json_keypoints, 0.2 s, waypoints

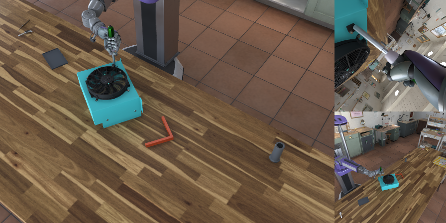R 646 379 268, 76 64 -10, -65 75 -13, 0, tips 35 64 102, 19 32 74, 5 29 74, -9 26 68, -20 28 64. Base. Camera 1496 1298 1344, -52 -37 -77, -59 81 0
{"arm": {"points": [555.1, 302.0, 280.3, 652.6, 371.7, 269.4, 639.6, 386.6, 266.9], "thumb": [35.1, 63.9, 102.2], "index": [18.8, 32.0, 74.5], "middle": [5.5, 28.9, 73.6], "ring": [-8.5, 26.0, 68.5], "little": [-19.8, 28.2, 64.4]}, "base": [0.0, 0.0, 0.000]}

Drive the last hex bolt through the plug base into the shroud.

{"arm": {"points": [554.2, 303.0, 277.5, 651.8, 372.9, 267.5, 638.7, 387.9, 265.1], "thumb": [34.0, 65.4, 101.4], "index": [19.1, 31.5, 72.6], "ring": [-8.7, 25.9, 68.1], "little": [-17.0, 28.2, 58.4]}, "base": [0.0, -0.1, 0.000]}
